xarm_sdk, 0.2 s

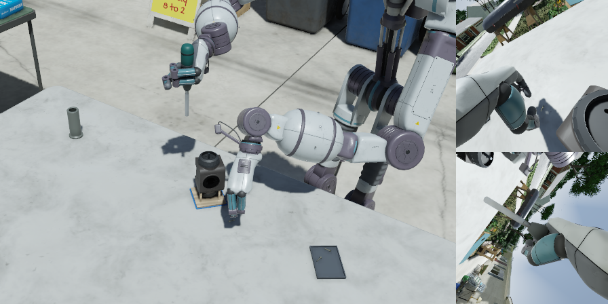R 743 -197 376, 97 -26 -2, 26 97 1, 0, tips 47 74 129, 29 48 84, 8 47 83. L 679 80 58, -2 -3 -100, -73 -68 3, 15, tips 24 -34 134, 26 -83 136, 9 -55 93. Base. Camera 1482 913 1112, -54 -59 -60, -76 64 5
right.set_servo_cartesian([742.9, -196.7, 375.8, 157.4, 88.5, 142.6])
right.set_gripper_position(0)
right.move_thumb(47.5, 74.4, 129.2)
right.move_index(29.3, 47.7, 84.0)
right.move_middle(7.8, 47.2, 83.2)
left.set_servo_cartesian([679.3, 79.7, 57.8, 178.2, -0.4, -47.3])
left.set_gripper_position(105)
left.move_thumb(23.9, -33.8, 133.5)
left.move_index(25.6, -83.0, 135.5)
left.move_middle(8.7, -54.8, 92.6)
base.move(0.0, 0.0, 0.0)

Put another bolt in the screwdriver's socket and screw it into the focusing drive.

right.set_servo_cartesian([742.5, -196.6, 376.5, 161.7, 88.0, 146.9])
right.move_thumb(46.3, 77.6, 127.5)
right.move_index(30.3, 54.7, 72.0)
right.move_middle(7.2, 55.3, 73.3)
left.set_servo_cartesian([680.4, 82.0, 58.7, 178.1, -0.9, -56.8])
left.set_gripper_position(107)
left.move_thumb(24.0, -33.3, 134.3)
left.move_index(25.7, -82.4, 135.6)
left.move_middle(8.7, -54.9, 92.8)
